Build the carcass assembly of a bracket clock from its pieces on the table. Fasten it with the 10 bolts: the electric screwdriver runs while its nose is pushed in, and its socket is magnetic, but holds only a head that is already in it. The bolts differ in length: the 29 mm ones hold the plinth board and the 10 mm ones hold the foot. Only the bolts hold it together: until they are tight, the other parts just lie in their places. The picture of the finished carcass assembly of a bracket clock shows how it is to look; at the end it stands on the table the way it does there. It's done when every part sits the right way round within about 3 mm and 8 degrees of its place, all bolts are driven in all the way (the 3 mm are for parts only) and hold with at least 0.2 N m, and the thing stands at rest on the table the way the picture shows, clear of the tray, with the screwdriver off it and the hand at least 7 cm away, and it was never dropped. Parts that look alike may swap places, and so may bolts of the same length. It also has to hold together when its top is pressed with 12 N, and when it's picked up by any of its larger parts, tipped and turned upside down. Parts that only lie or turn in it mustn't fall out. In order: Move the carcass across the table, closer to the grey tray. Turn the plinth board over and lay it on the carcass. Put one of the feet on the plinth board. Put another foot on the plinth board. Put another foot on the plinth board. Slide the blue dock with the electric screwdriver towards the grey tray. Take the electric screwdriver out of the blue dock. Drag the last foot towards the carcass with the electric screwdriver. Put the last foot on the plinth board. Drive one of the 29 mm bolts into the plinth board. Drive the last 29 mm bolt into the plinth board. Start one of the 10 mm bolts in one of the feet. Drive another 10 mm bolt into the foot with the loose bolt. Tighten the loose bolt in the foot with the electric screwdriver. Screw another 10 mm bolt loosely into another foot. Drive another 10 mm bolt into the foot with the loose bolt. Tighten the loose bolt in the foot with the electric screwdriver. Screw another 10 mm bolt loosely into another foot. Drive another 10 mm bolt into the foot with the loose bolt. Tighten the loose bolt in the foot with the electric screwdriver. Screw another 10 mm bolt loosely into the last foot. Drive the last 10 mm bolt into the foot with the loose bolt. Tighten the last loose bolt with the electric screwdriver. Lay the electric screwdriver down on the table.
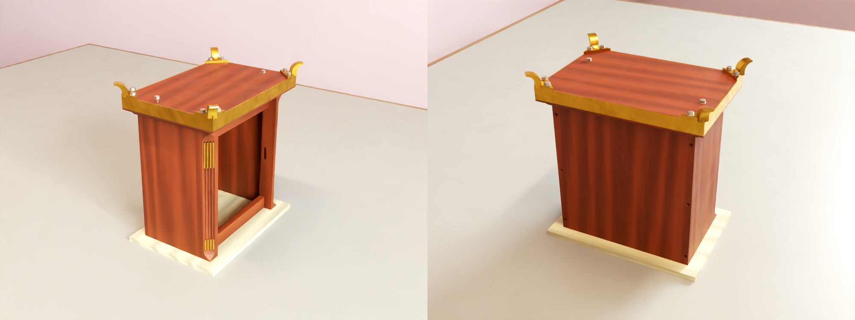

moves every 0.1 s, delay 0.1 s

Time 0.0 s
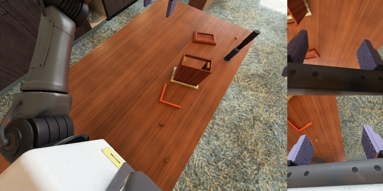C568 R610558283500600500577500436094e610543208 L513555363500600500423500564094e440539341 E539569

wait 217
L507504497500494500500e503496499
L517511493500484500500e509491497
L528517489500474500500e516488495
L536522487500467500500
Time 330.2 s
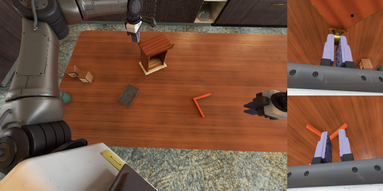C568 R617607275499600500467500406017e621571194 L487606384502600499467499406008e420547338 E535569

L501504500
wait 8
L500501499
L500500499
hold
L500501499
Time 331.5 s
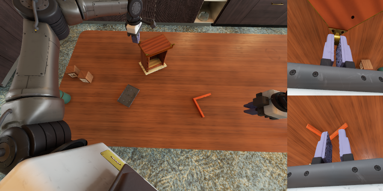C568 R617607275499600500467500406017e621571194 L487607384502600499467499406008e420548338 E535569

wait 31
L500500500500500500508
hold
hold
hold
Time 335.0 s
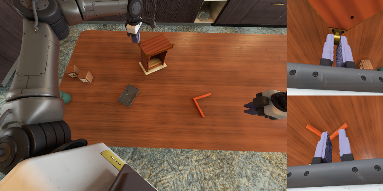C568 R617607275499600500467500406017e621571194 L487607384502600499467499406014e420548338 E535569

hold
L500492500e500493499
L500482500
L505476500500502500500
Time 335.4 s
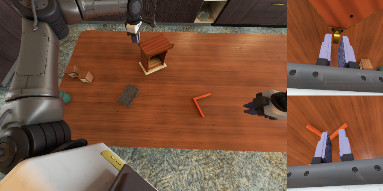C568 R617608275499600500467500406017e621571194 L487606384502600499467500406016e420547338 E535569

L512477499500505500500
L523478498501509501500
L532477498501512501500
L535478498500513501500
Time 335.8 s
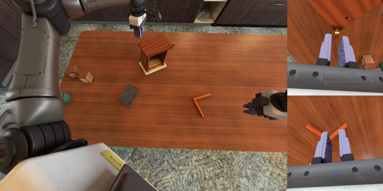C568 R617608275499600500467500406017e621571194 L494596383501600499458500409016e424543337 E535569

L534480498500512501500
L527485499501510501500e530492497
L520489499501507501500
L510494499500504501500
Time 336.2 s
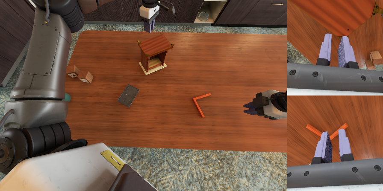C568 R617607275499600500467500406017e621571194 L507588383500600500444500417016e438539337 E535569

L504498500
hold
L500500500
hold
hold
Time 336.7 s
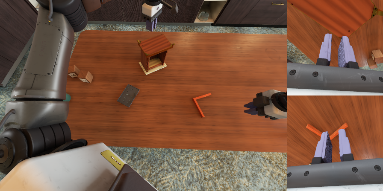C568 R617607275499600500467500406017e621571194 L509586382499600499442499418016e442539336 E535569

hold
B500500504
B500500516
B500500534
B501500550
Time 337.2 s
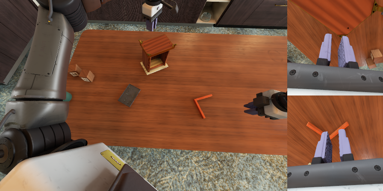C569 R617607275499600500467500406017e620571192 L509587382499600499442499418016e443539337 E535569

B501500560
B500500563
B499500559
B500500547
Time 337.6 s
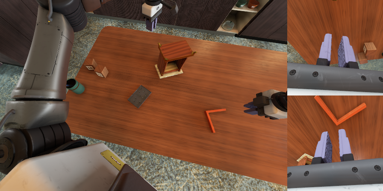C568 R617607275499600500467500406017e620571191 L508586383499600500442499418016e444539337 E535569

B500500531
hold
hold
hold
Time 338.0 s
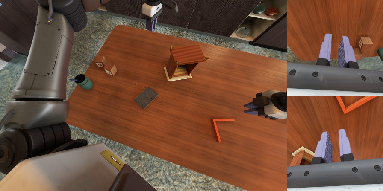C568 R617607275499600500467500406017e621571194 L509586383499600500442499418016e441539336 E535569

hold
hold
hold
hold
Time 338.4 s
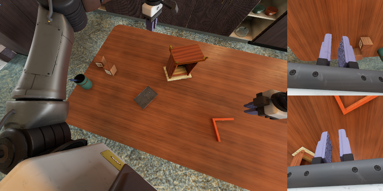C568 R617607275499600500467500406017e621571194 L509586383499600500442499418016e442539336 E535569

hold
hold
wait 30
R500500500500500500540
R505496505505504501540 L500499500500506500500
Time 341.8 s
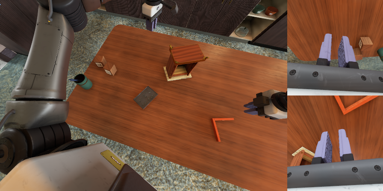C568 R617607275499600500467500406017e621571194 L509586382499600500442499418016e442539336 E535569

R514491514513510504540 L500497500500515500500
R526485519521516506540 L501495500500524500500
R535481520526521507540 L501494500500529500500
R542480515527524508540 L501495499500528499500
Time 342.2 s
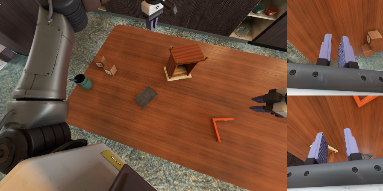C568 R624602281495597522451517415038e621572191 L509585383499600500423499436016e442539336 E535569

R547481508526524508534 L500497500500521500500
R549483499523523507500 L500498500500513500500
R550485492521523506500
R549489485519522506500e500502471
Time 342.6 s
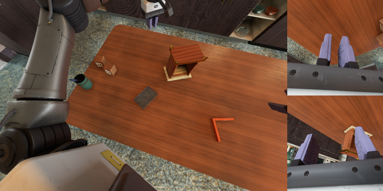C568 R644595283499583556424535446074e622574182 L509584383499600500409500459016e441540337 E535569

R547492479517520506500
R546493475515519505500
R545495472514519505500
R543496470513519505500
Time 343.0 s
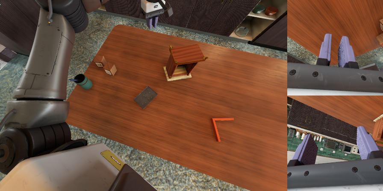C568 R664591274512568572409537480076e621575171 L509584383500600500409500459016e441540337 E535569

R541498467512518504500
R539500465511517503500
R538501463510516503500e496496475
R535502461510516503500 Le501496499
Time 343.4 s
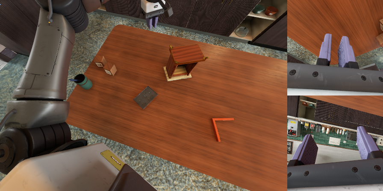C568 R681590260528556578406533510076e620576160 L509584383500600500409500458016e441540337 E535569

R533501459509516503500
R531502459509515503500 L500498500
R530505458508515503500
R528504457508515502500
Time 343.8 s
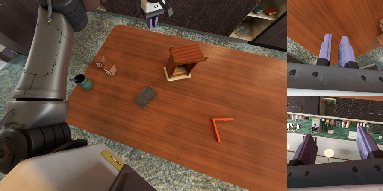C568 R695591242543547577410525535076e617574150 L509584383500600500409500458016e441539336 E535569

R527505455508515502500
R526506454507514502500
R523507453507514502500
R521507452506514501500
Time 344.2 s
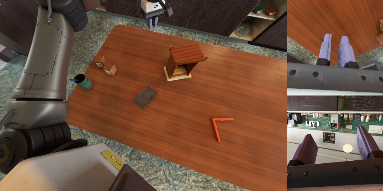C568 R706593223558540571419518556076e615572142 L509584383500600500409500458016e441539336 E535569

R520507452506514501500
R519507451506514501500
R516508450506513501500
R513507450505513501500
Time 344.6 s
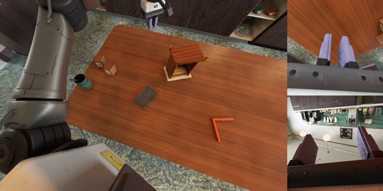C568 R714596202571535562432510572076e611569135 L509584383500600500409500458016e441539336 E535569

R511507452505512500500
R509506458504511500500
R507506466503509500500
R505504474503507500500
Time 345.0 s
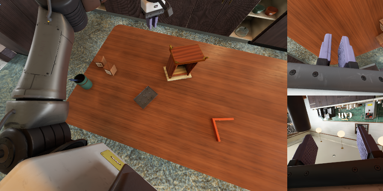C568 R719599183580532551445505583076e608565129 L509584382500600500409500458016e441539336 E535569

R503503481503505500500
R502502485502503500500
R502502486501503500500
R503503485502503500500e497506496
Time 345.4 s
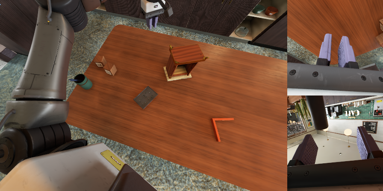C568 R720600175583531546451502587076e607564127 L509584383500600500409500458016e441539336 E535569

R504503482502504500500
R503502484502504500500
R501501491
hold
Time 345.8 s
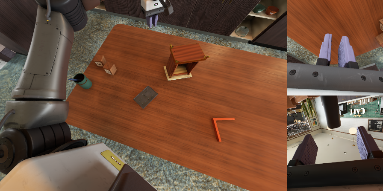C568 R721599169585530543455500590076e606565126 L509582383500600500409500458016e442538336 E535569

hold
hold
hold
R500503500 L500503500
R500508500e500509500 L500508500e500508500
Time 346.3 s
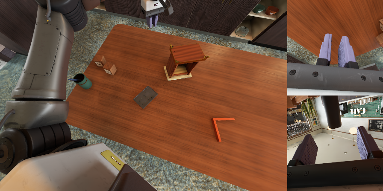C568 R721599169585530543456500590076e606565125 L509582383499600500409500458016e442538336 E535569

R500513501e500516500 L500514500e500515500
R500521500e500522500 L499520500e500521500
R500525500e500526500 L500524500e500525500
R500530500e500530500 L500529500e500529500
